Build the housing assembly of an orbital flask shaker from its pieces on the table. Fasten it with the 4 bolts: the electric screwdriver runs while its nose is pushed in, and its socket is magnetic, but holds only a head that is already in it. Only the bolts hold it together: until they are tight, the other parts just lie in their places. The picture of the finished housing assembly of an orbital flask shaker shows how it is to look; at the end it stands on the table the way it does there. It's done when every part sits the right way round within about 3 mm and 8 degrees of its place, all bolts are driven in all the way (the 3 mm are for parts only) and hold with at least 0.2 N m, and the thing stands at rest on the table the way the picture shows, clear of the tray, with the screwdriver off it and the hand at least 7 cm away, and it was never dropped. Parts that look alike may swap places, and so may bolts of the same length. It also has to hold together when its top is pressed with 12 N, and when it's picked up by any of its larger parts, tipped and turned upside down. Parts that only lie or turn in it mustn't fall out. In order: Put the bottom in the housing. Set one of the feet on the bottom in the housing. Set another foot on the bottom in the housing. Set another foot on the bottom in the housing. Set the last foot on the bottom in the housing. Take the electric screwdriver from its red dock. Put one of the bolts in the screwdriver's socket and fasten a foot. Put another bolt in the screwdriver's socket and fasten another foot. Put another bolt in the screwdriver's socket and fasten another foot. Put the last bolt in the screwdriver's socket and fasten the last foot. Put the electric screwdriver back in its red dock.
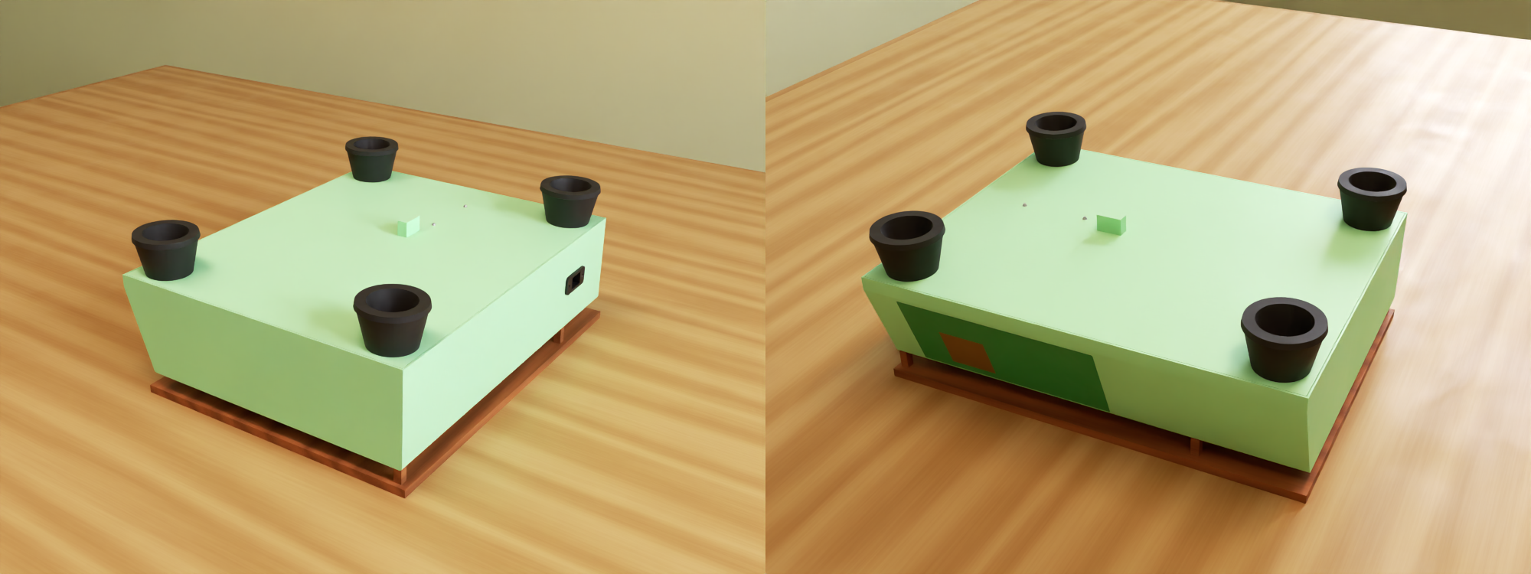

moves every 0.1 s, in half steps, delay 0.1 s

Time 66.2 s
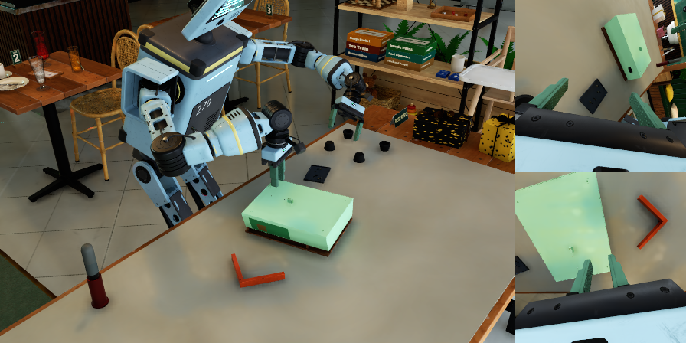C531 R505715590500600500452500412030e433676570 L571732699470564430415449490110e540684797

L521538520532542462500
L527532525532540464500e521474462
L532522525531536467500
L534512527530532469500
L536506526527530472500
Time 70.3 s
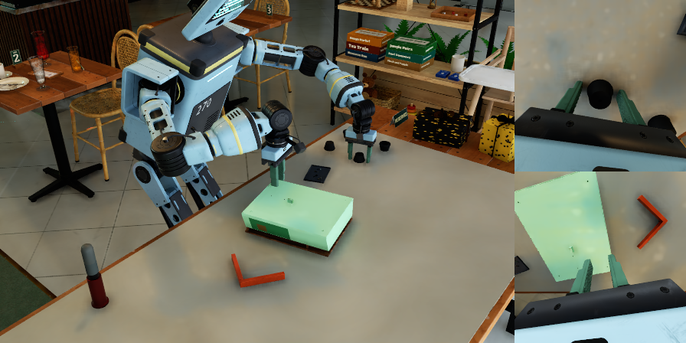C531 R505714590500600500452500412030e433676570 L591768714499600501411499545062e548683770

L498500501500500500460
L500500500500500500460
L500500500500500500460
L500500500500500500490
L500500500500500500490
L500500500500500500490
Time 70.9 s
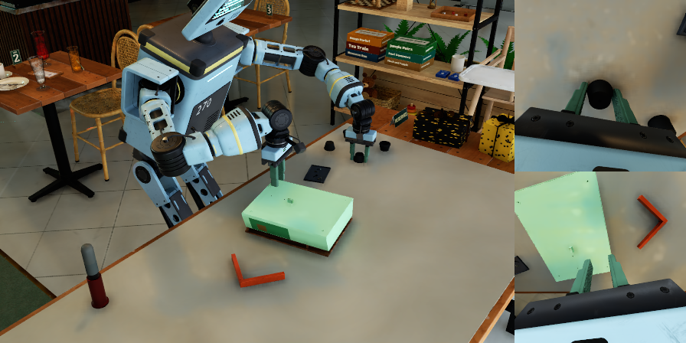C531 R505714590500600500452500412030e433676570 L591768714499600501411499545044e548683770

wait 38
R500500500500500500536
R501496510507500496500 L500488500
R506492525518500492500 L497468499498500501500
R511484545531498486500 L488446489490500503500
R515478565543498477500 L473430475484500508500
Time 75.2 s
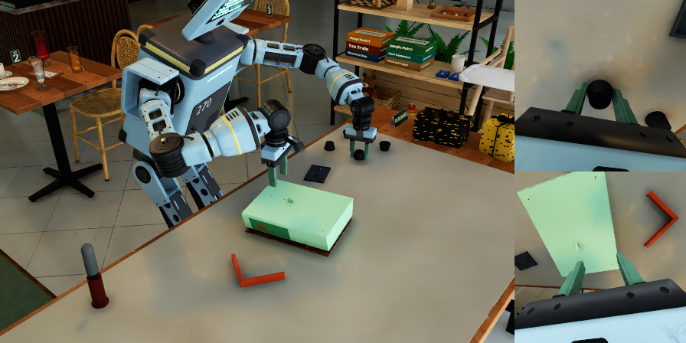C531 R506713594504599509452510413065e432677570 L590764714499600499411499545044e548681771

R517472577550500473500 L457424459475500514500
R519470582554500472500 L445424447466500519500
R521470582554498472500 L437428443463500521500
R522472579556498471500 L436430439460500519500
R521472575556498471500 L436432439461500521500e492496528
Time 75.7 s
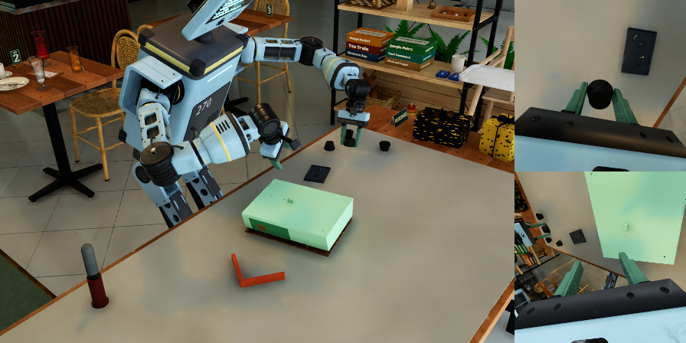C531 R512706615528580554463560429066e425683569 L576743701485595472411500546044e547676781

R518470574556498471500 L436432441461500521500
R518466574556500471500 L436430441458500520500
R517464570556500471500 L436434445459500522500
R515464571556500471500 L431430445459500522500
R512468568552500472500 L429428443459500522500
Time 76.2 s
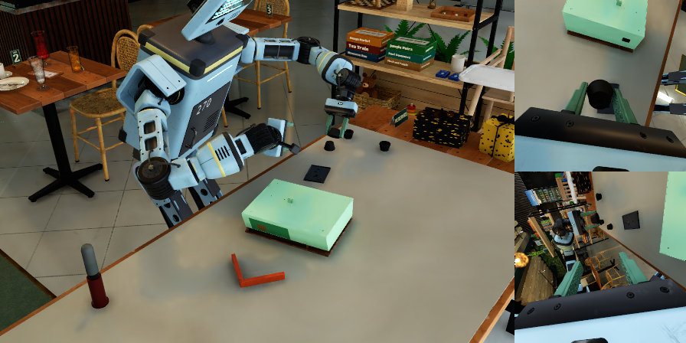C531 R517696637544528586487596475066e420701575 L556722684467570437411499546044e544679789

R508472556543500477500 L428430442457500523500
R505480540530500484500 L429430443457500523500
R503488522518500490500 L431430445456500521500
L433428444454500521500e492538490
L435432443457500523500
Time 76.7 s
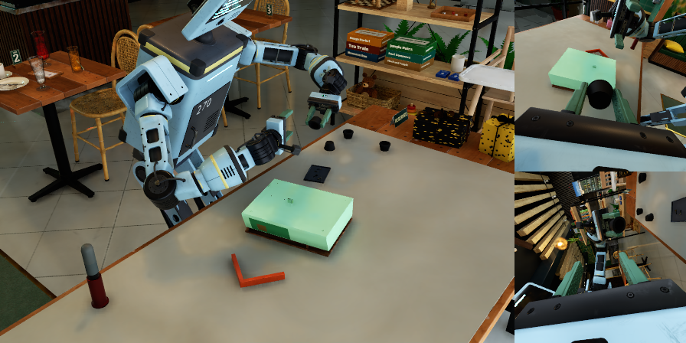C531 R518691646545500589501600500066e421712581 L539705670457536417411500546044e542686790

L436438445459500522500
L447452454464500518500
L462466468475500513500
L477480482485500507500
L489492493
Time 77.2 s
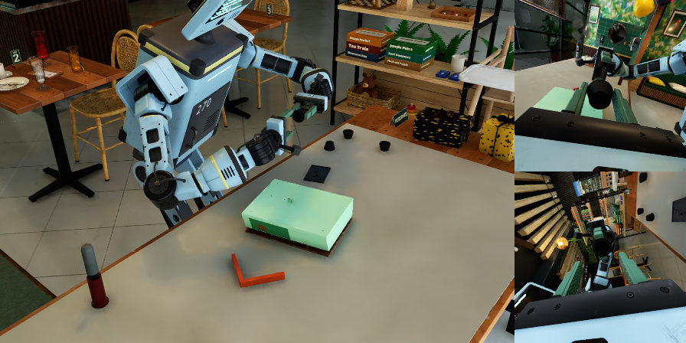C531 R518691646545500589501600500066e421712581 L525691658454502411411500546044e540699783

L497500499498500501500
hold
hold
hold
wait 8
R500500500500500500496
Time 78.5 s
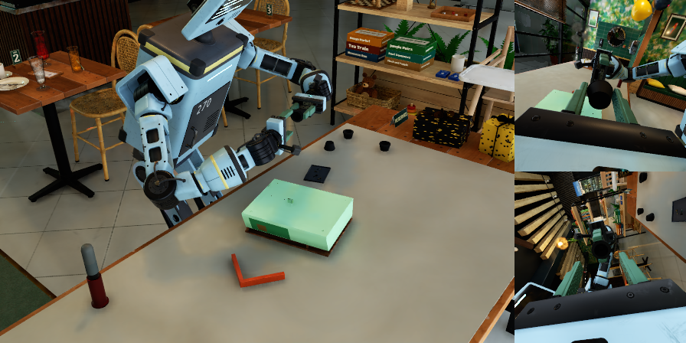C531 R518691646545500589501600500066e421712581 L524691657454501411411500546044e539700782

R504500507
R511500520
R514500531
R519500538
R519502538
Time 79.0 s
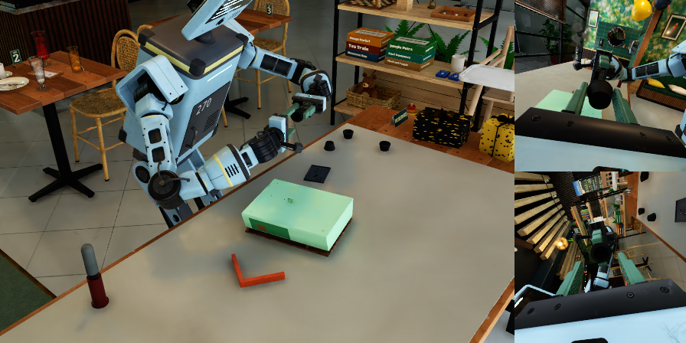C531 R521691651545500589501600500062e424713582 L524691657454501411411500546044e539700782

R518502534
R516500530
R515502527
R511500520
hold
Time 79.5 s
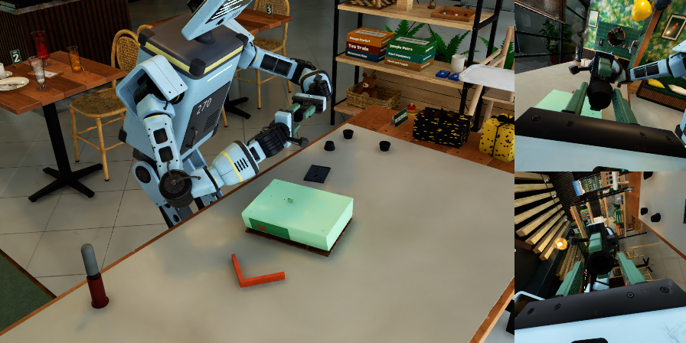C531 R526692660545500589501600500062e431714585 L524691657454501411411500546044e539700782

hold
R499500498500500500460
R500500500500500500460
R500500500500500500460
hold
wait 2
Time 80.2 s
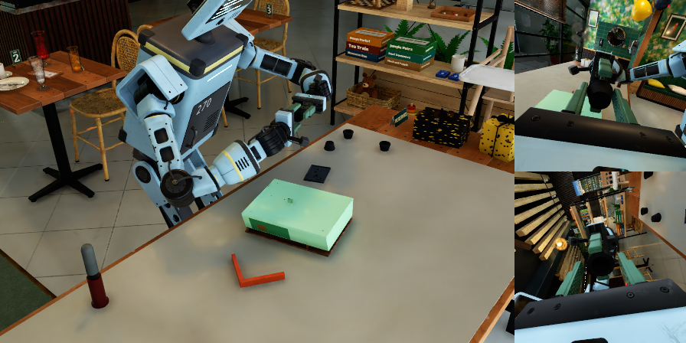C531 R526691660545500589501600500062e432714585 L524691657454501411411500546044e539700782

R500500500500500500460
R500500500500500500490 L500500500
R500500500500500500490
R500500500500500500490
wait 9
L500500500500500500517
hold
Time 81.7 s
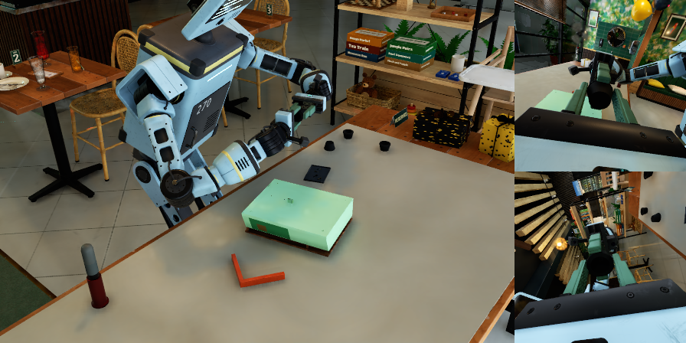C531 R526692660545500589501600500045e432714585 L524691657454501411411500546050e539700782

hold
hold
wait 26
R494500489498500501500 L505500509
R486502475496500501500 L513500527
R472514459484500508500 L527504550506500498500
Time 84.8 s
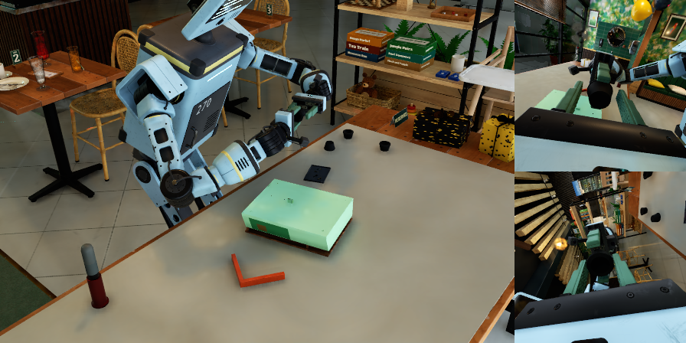C531 R525692659545501589500600499045e431714585 L525691658454501411411500546061e539700783

R459528446466498518500 L540508571516500492500
R452536438453498524500 L541510579530500484500
R450540438449500525500 L534512577543502477500
R449544435448500528500 L533512574553502474500
R446546431446500528500 L535514575556500473500
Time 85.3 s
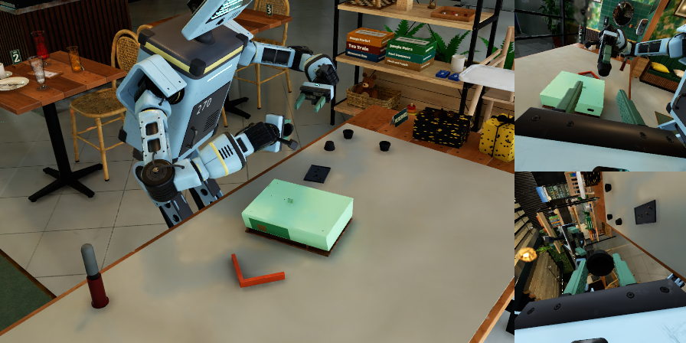C531 R514699645542536583485593468045e421698573 L534693676455524414411500546061e538687798

R441546431446500528500 L538516576556498471500
R442546433445500526500 L538516578554500472500
R441550431445498526500 L539512580556500473500e503444503
R438552428446498528500 L541510579556500473500
R438552428448500528500 L538508578556502471500
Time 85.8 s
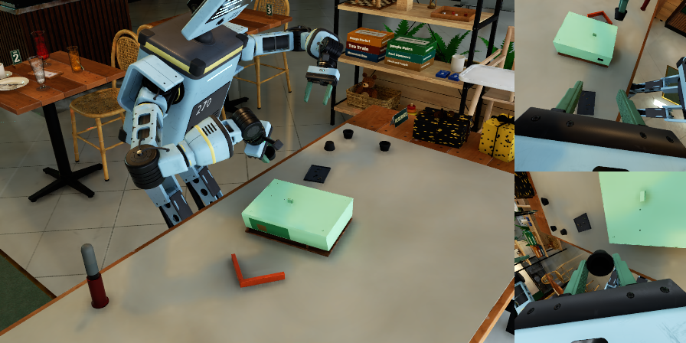C531 R498712626527581553464559428045e414684568 L545697698469574440411499545061e539669804

R440552427446500528500 L536508579556502473500
R443554428447500526500 L536506579555500474500
R451554434453500524500 L535506575553500474500
R465552452466500518500e502502499 L531504561546502479500e506474485
R484544476482498510500 L523502543533502485500
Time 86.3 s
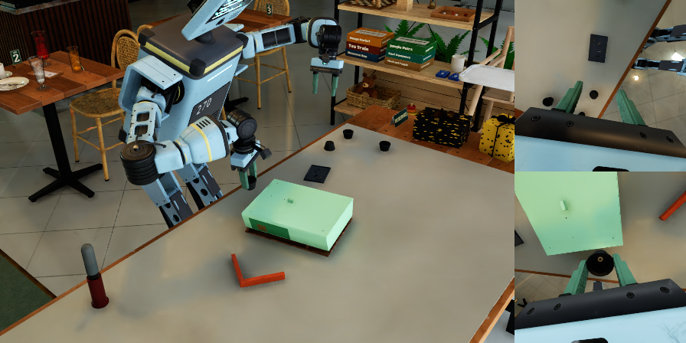C531 R482726606504600508455509411045e412681567 L555698720492599485410500544061e540660801

R495530491 L513500525520502491500
hold
hold
hold
hold
L500500500
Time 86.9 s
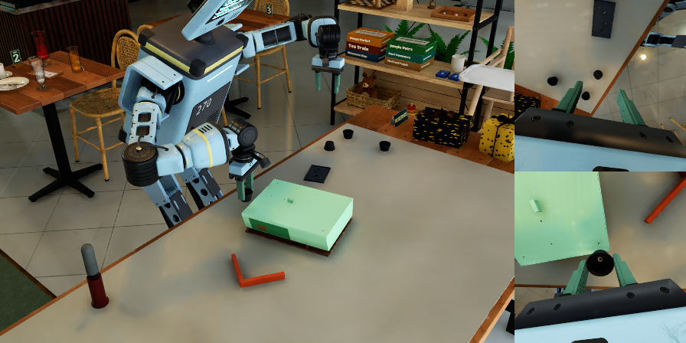C531 R480733603500600500455500411045e412682567 L558699726499600501411499545061e541657799

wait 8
R502502499
R505508496
R510516492
R514522491
R514526491497500499500
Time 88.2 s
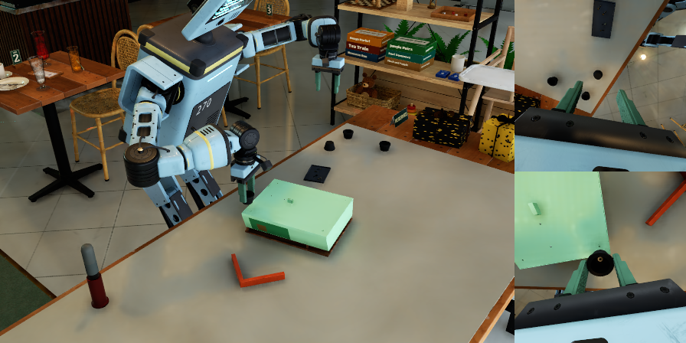C531 R482735602500600501455500411045e413683568 L558698726499600501411499545061e541657799

R511524494
R506522498
R502518499
R499514498
R499510498
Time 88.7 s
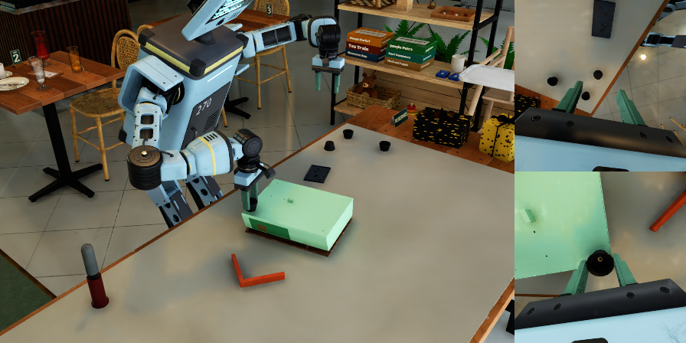C531 R484741601500600500456500410045e414685568 L558698726499600501411499545061e541657799

R500508500
R502506499
R500504500
hold
hold
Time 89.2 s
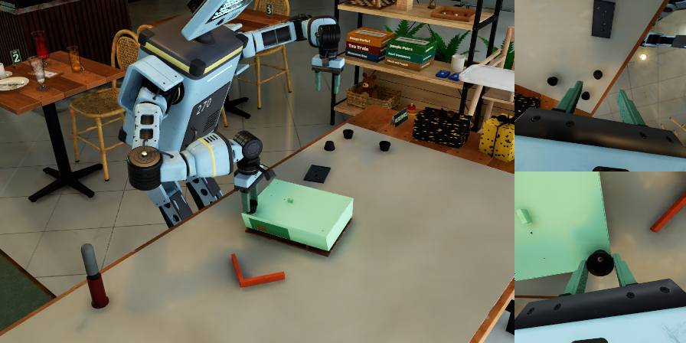C531 R484743600500600499455500410045e414686568 L558698726499600501411499545061e541657799

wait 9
R500504500502500499516
hold
R500504500500500500500
hold
hold
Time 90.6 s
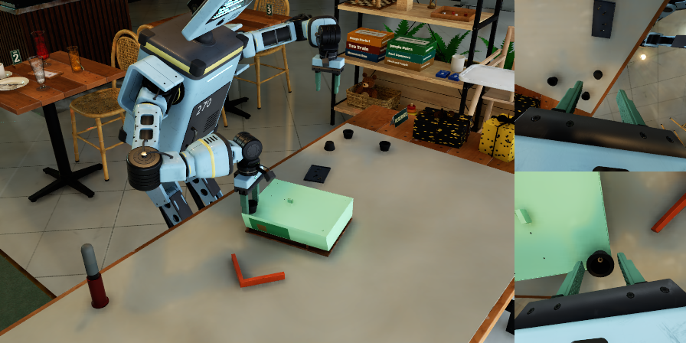C531 R484743600500600500455500410061e414686568 L558698726499600501411499545061e541657799

hold
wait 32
L500500500500500500504
R500488500 L503510503
R500468500 L504526507
R503444501 L507550515
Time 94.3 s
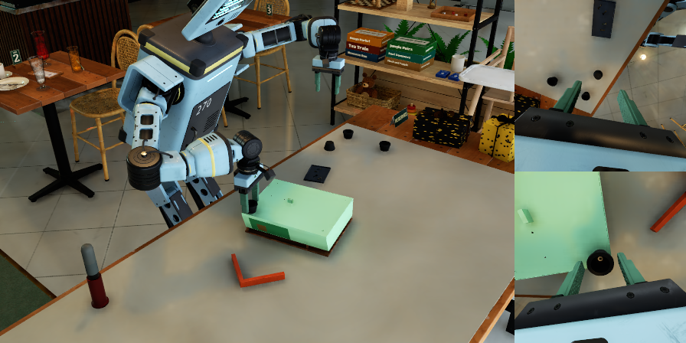C531 R484741600500600500456500410061e414686568 L559700726499600501411499545065e541658799

R504424501 L512570523
R504412501 L512580530
R500410500 L510580530
R498426501501500502500e511468496 L510584530
R500448500 L514586529499500498500
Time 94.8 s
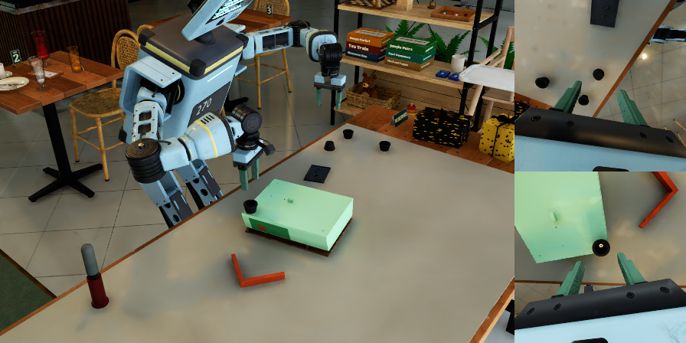C531 R484719601501600500456500410061e416679567 L562720733499600501411499545065e538665805

R500470500 L514590529
R500490500 L512588530
L509586527
L506580519e497516503
L504566511
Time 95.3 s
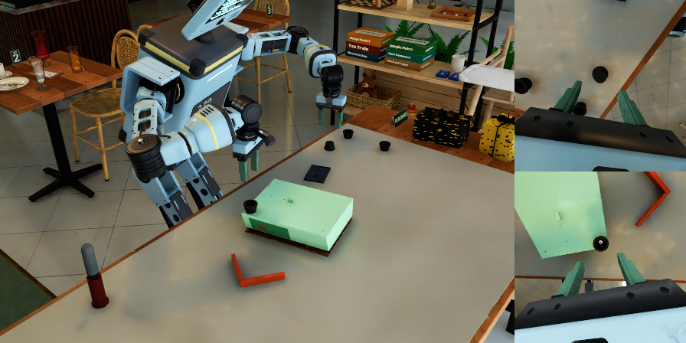C531 R484714601500600500455500411061e417676567 L565744741500600501411499545065e534673809

L502544506
L501524502
L500510500
hold
hold
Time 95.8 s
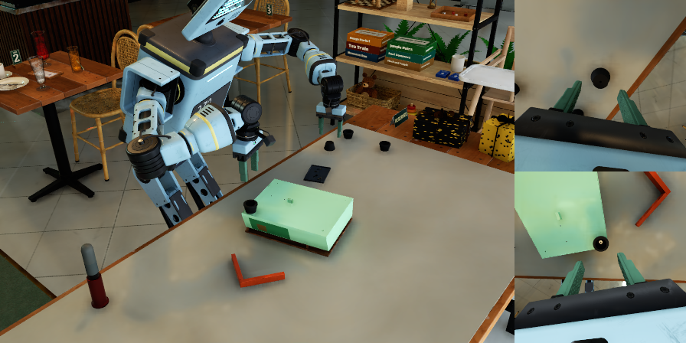C531 R484714601500600500455500410061e417676567 L565753742500600501411499545065e535675809

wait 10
L500504500500500500496
L500520500
L499540498
L499548496
L499548498
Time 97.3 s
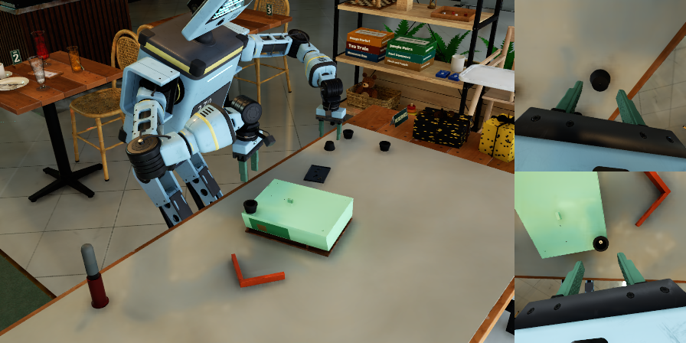C531 R484714601500600500455500410061e417676567 L565757742500600501411499545061e535677808

L499542498
L500536500
L500522500
hold
hold
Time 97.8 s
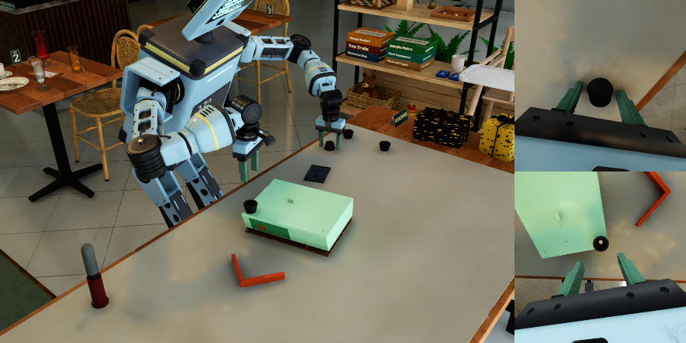C531 R484714601500600500455500410061e417676567 L565768742500600501411499545061e536681805

L500498500500500500460
L502498499500500500460
L502500499500500500460
L499500498500500500460
L499500498500500500490
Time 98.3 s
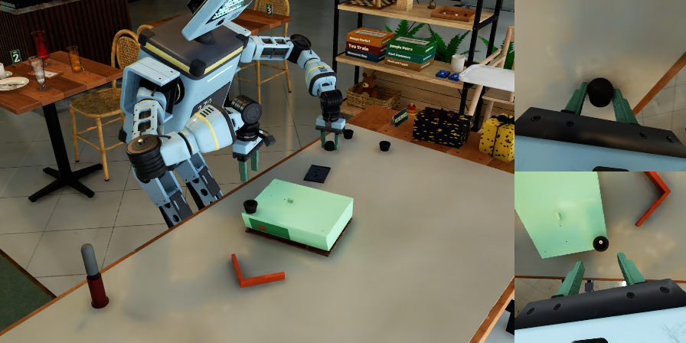C531 R484714601500600500455500410061e417676567 L565768742500600501411499545045e536681805

L500500500500500500490
L500500500500500500490
hold
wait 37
R504498505506500498506 L500490500498500501500
R514494517515500493500 L499472498
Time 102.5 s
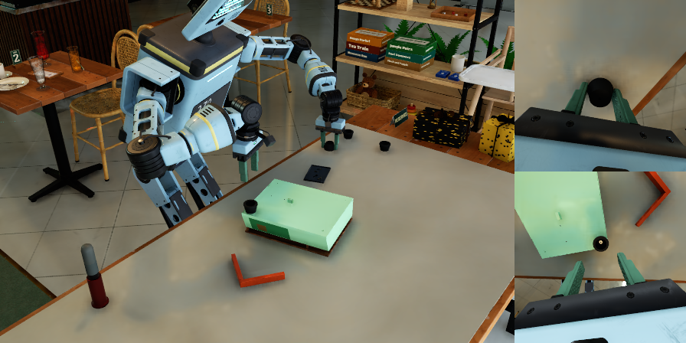C531 R484714601500600501455501410061e417676567 L565768741500600501411499545044e536681805

R526490534527500487500 L494450487493500504500
R536484551539500479500 L481434466484500509500
R541478560549500476500 L470428447475500513500
R546472563555500474500 L463426432468500517500e497480509
R547470560556500471500 L463430426464500518500
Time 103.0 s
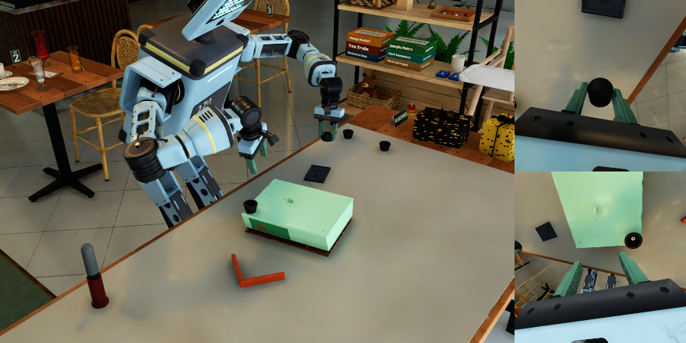C531 R494709615519590539460543419067e415679567 L559750731490598483411499545044e535676809

R547468560556502471500 L465430419462500519500
R547468565556500471500 L462428416461500521500
R547468565556500471500 L461424414461500521500
R546468563556500471500 L461426414460500519500
R545468561556500473500e510554518 L459432413460500519500e510504484
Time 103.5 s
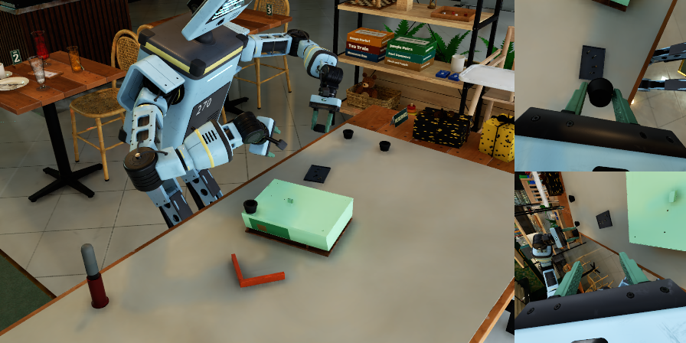C531 R506701630537557574475582449067e413687569 L549732710475585453411499545044e535676808

R546466556556500473500 L458434411458500520500
R544464551552502472500 L459434413458500520500
R535470543545502477500 L459436414459500522500
R526478534534500482500 L457432415457500523500
R515488520522500489500 L457432415456500521500
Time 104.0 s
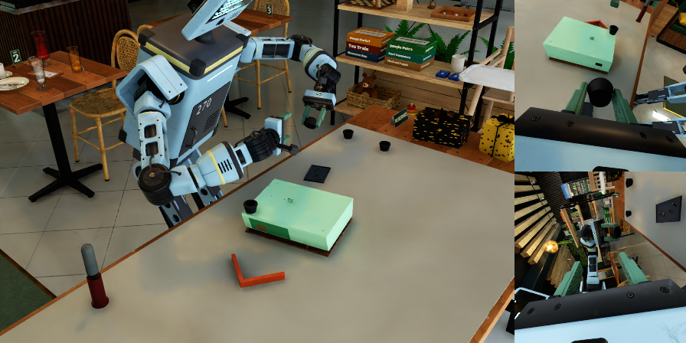C531 R517692644545507589497600493067e419704576 L538713686461554426411499546044e538680802

L457434415456500521500e509542457
L459438414457500523500
L464442415458500520500
L467452426462498519500
L477460449471498516500
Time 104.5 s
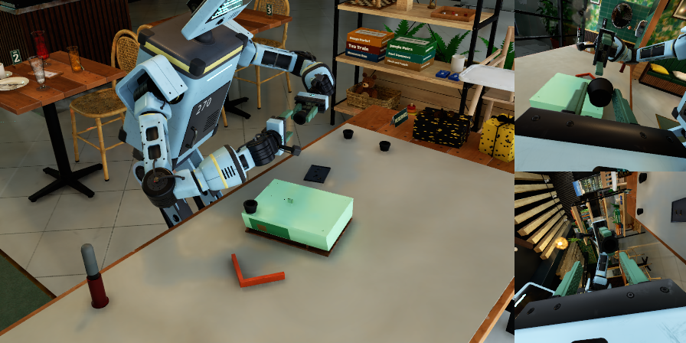C531 R518691646545500589501600499067e421709579 L526696663454513412411500547044e540693789

L487474473484500508500
L494488489492500502500
hold
hold
hold
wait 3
